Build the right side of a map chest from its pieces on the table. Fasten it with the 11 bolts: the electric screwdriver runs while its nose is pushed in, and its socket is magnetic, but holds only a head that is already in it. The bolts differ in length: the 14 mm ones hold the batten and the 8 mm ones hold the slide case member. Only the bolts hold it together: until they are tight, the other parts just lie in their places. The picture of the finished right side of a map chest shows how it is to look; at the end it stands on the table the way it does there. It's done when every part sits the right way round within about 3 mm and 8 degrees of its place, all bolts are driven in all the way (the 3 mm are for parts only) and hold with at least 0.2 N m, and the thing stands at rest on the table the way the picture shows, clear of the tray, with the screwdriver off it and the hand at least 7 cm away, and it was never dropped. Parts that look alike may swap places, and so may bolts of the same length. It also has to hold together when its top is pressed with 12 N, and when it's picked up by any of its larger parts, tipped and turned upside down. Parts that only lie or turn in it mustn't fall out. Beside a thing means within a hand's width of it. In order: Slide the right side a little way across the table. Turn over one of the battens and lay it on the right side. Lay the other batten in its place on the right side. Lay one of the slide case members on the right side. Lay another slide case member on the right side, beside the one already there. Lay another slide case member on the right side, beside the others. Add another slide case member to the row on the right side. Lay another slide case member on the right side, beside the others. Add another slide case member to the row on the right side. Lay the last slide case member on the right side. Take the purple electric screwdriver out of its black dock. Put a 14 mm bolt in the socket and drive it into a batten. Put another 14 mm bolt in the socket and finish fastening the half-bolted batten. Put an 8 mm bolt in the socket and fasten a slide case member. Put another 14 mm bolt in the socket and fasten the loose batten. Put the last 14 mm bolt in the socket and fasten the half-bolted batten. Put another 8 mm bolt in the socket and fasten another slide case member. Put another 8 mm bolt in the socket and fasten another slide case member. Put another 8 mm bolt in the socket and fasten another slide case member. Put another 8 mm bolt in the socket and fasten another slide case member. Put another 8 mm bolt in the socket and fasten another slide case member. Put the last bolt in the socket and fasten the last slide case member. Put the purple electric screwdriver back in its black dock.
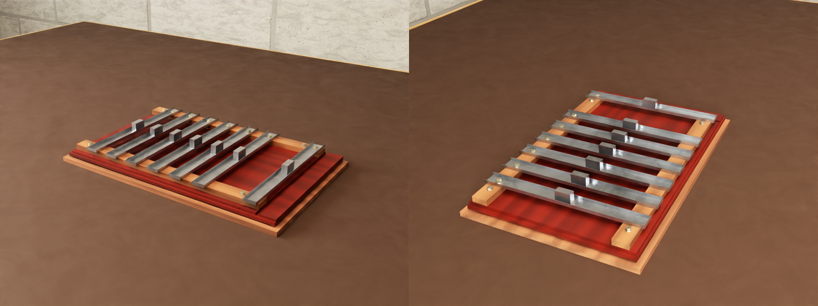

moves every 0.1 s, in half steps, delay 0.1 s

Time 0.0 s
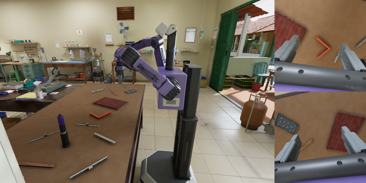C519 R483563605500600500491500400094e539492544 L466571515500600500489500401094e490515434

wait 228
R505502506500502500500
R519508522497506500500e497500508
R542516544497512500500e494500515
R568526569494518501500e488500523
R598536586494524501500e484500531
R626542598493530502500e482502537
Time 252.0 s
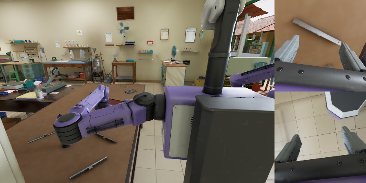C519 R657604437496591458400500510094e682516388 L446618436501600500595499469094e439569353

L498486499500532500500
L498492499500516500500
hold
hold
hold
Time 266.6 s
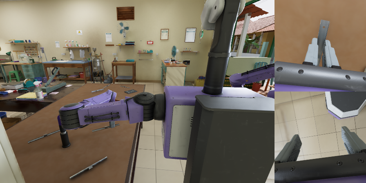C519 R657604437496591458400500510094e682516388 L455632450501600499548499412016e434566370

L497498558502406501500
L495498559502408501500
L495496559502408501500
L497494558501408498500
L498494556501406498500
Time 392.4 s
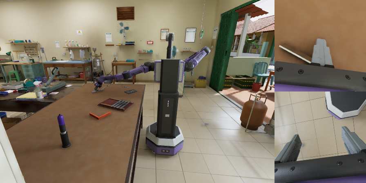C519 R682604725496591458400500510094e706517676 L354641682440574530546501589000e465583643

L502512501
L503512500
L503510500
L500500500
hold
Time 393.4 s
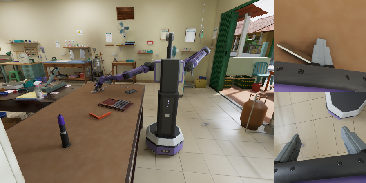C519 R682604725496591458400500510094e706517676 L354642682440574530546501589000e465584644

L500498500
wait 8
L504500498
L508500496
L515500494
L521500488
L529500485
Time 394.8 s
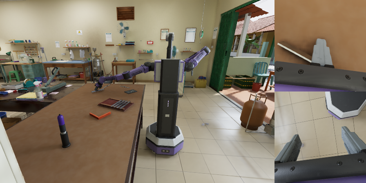C519 R682604725496590458400500510094e706517676 L355642682440574530546501589000e466583642

L534498481
L540496480
L542498477
L544500478
L543502480
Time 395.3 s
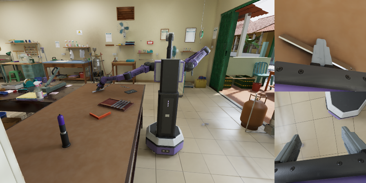C519 R682604725496590458400500510094e706517676 L362642678440574530546501589000e471583631

L539502482
L535502484
L527504488501500498500
L520504490
hold
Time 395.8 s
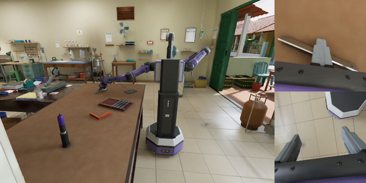C519 R682604725496590458400500510094e706517676 L370642674440574530546501589000e476582623

L506504495
hold
hold
hold
hold
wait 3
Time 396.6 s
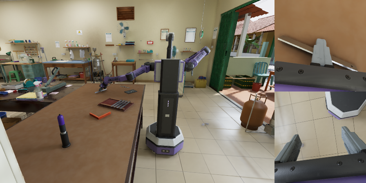C519 R682604725496590458400500510094e706517676 L372642674440574530546501589000e478582621

hold
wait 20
L498500499
L497492500
L493478502
L488458506500502500500
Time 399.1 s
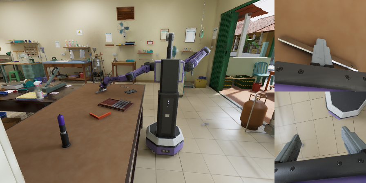C519 R682604725496590458400500510094e706517676 L372641673440574530546500589000e478582621

L490446510497508498500
L492440517493520492500
L500446523488538486500
L511456526481558478500
L521464528477574475500
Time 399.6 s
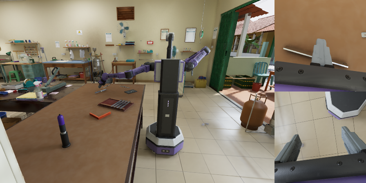C519 R682604725496591458400500510094e706517676 L370631676449579534557502582000e474576623

L530470530472582474500
L532474527468588476540
L533478525464588481540
L532482521461590485540
L530484520459588491540
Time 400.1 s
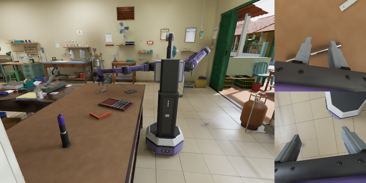C519 R682604725496591458400500510094e706517676 L376625682486593535594501535051e465566637

L525486517458588496540
L524488515457588500514
L519490514460580503500
L516492512466568505500
L510494507476550505500
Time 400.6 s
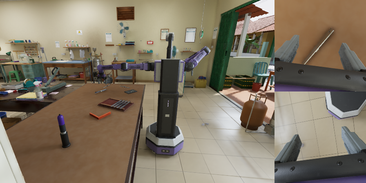C519 R682604725496591458400500510094e706517676 L381622686502600510596501472093e460560654

L505496504485532504500
L503496502
L502498501496506502500
hold
hold
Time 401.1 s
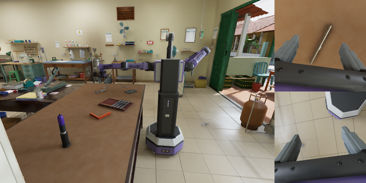C519 R682604725496590458400500510094e706517676 L382621687501600500589500454093e460558656

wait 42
L502504494497502500460
L508514486495508504460
L512528471488516506460
L517546455482526511500
L519562444478530513500
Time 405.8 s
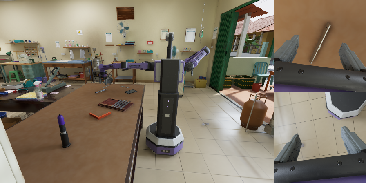C519 R682604725496590458400500510094e706517676 L383623686499600497587500451093e460557653

L518574446479530514460
L514574458484524511460e510500467
L508564473490516507460
L502548487495508504500
L497530500
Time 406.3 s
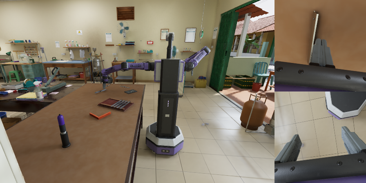C519 R682603725496591458400500510094e706516676 L386637676488598485576499436000e462557644

L491516508
L486506512
L484502515
L481500518
L480500520500500500530
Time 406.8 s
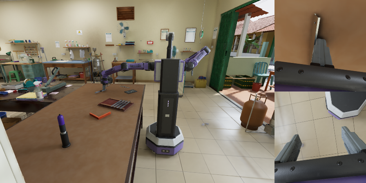C519 R682604725496591458400500510094e706516676 L384641677488598484576499435000e461559648

L478498519
L481498518
L482498517
L486500512
L490500507
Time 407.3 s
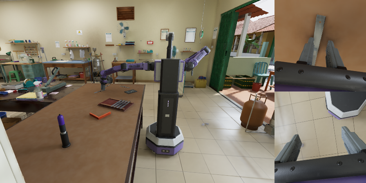C519 R682604725496591458400500510094e706516676 L380641681488598484576499435030e460562655

hold
hold
hold
hold
hold
hold
L500500500
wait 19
L500502500
L498506499499500502500
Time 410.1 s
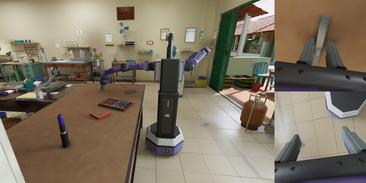C519 R682604725496591458400500510094e706516676 L379641682488598484576499435030e459563658

L498510499
L500510500
L500510500
L500510500
L500512500
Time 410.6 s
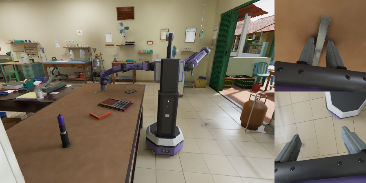C519 R682604725496591458400500510094e706516676 L379643682487598484576499435030e459563658

L502512501
hold
L500500500
hold
hold
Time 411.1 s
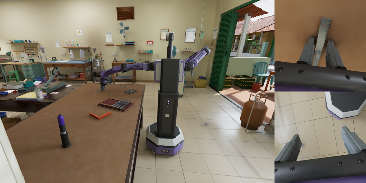C519 R682604725496591458400500510094e706516676 L379644682487598484576499435030e459564659

hold
hold
hold
L500500500500500500470
hold
L500500500
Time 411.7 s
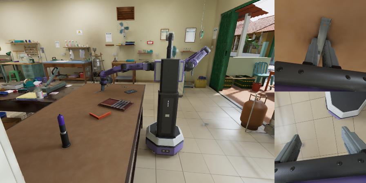C519 R682604725496591458400500510094e706516676 L379644682487598484576499435016e459564659

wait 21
L500494500
L500486500
L500472500
L502456501500498500500
L508446503500490500500
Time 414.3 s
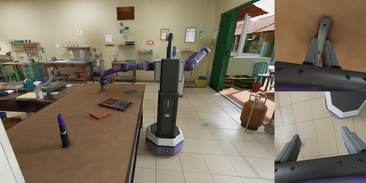C519 R682604725496590458400500510094e706516676 L379642682487598484576499435016e459563658

L517446508500476500500
L532458517500458500500
L546472522500438500500
L558484529500422500500
L566490532500412500500
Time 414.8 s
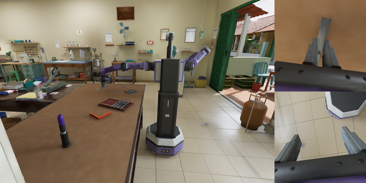C519 R682604725496590458400500510094e706516676 L383632684490598482587500452016e460559654

L571492536498408499500
L572496537498406499500
L571498539501406498500
L569498537501406498500e502498491
L568496536501406498500
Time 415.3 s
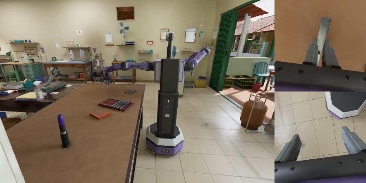C519 R682604725496590458400500510094e706516676 L397631691503598479599500516016e460558653

L569494537500406500500
L569496537500406500500
L571498539500406500500
L571498539501404498500
L570498540501404498500e509514469
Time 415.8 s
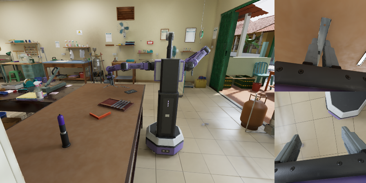C519 R682604725496590458400500510094e707516676 L412630699515598486566500575016e461559648

Re500504497 L568496539501406498500
L567496541500406497500e511520466
L567498538500406497500
L564494538498406499500
L562496537500406500500
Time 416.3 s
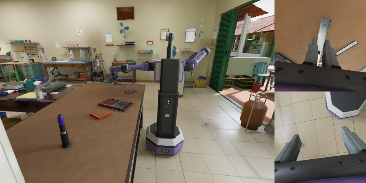C519 R682604725496591458400500510094e706516676 L426630707521598500503500600016e463563641

L562496537500406500500
L562498537501404498500
L561498539501406498500
L558500536501412498500
L552500534500422500500
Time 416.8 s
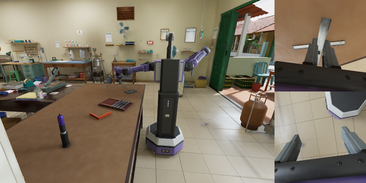C519 R682604725496591458400500510094e706516676 L440629715516598513438500579016e467571633

L541500526500438500500
L527500518500458500500e505510496
L516500509501476498500
hold
hold
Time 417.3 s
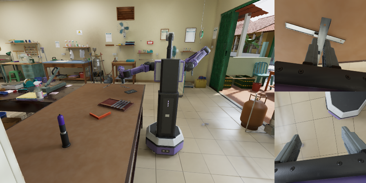C519 R682603725496590458400500510094e706516676 L448629721509598518411500546016e469576631

hold
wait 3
B497500500
B492500500
B485500500
B477500500
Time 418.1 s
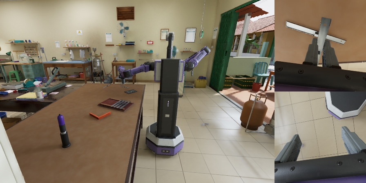C519 R682604724496590457400500510094e706516675 L448630720509598518411500545016e469576630

B469500501
R500498497 L498498496 B463500501
R498498499 B457500501
B450500501
B444500501
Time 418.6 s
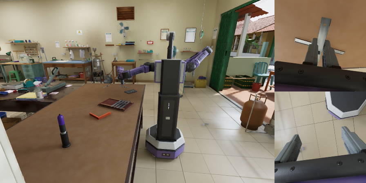C519 R681604708496590458400500510094e705516659 L446629704509598519411500545016e467576615

B440500501
R501498496 B435500500
L502500501 B431500500
B427500500
R501500496 B425500500
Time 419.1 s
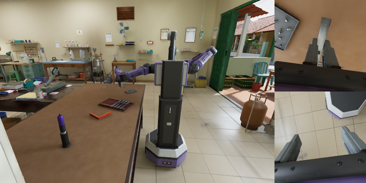C519 R677604678496590458400500510094e701516629 L443630673509598519411500545016e464576584

B423500500
B422500500
B421500500
B421500500
B422500500
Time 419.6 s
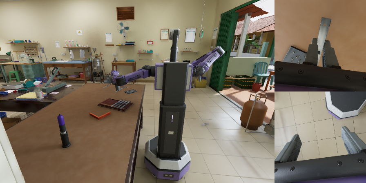C519 R673604639496590458400500510094e697516590 L439630635509598519411500545016e460576545

B424500500
B426500500
B429500500
B432500500
B437500500
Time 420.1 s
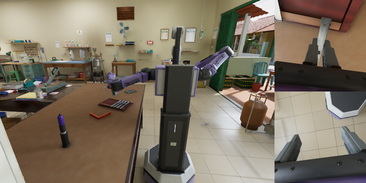C519 R669604601496591458400500510094e693516552 L435629597509598519411500545016e456576508

B441500500
R500500503 B447500500
B453500500
B459500500
B465500500
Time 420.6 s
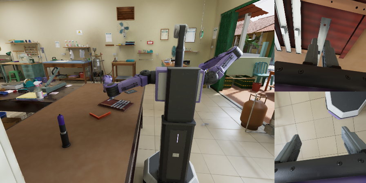C519 R666603572496591458400500510094e690516524 L432629568509598519411500545016e453576479

B472500500
B480500500
B488500500
B495500500
hold
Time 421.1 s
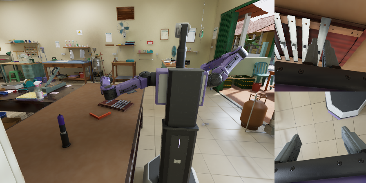C519 R665603559496591458400500510094e689516511 L431629555509598519411500545016e452576466

hold
hold
hold
hold
hold
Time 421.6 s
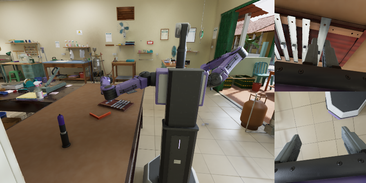C519 R665603560496591458400500510094e689516511 L431629555509598519411500545016e452576466

hold
hold
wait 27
L503502502
L507508508
L512516517
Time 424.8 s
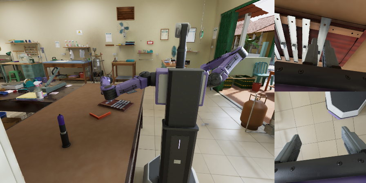C519 R665604560496591458400500510094e689516511 L431630556509598519411500545016e452576466

L519526524
L521532526
L517534520
L510530513
L505524506
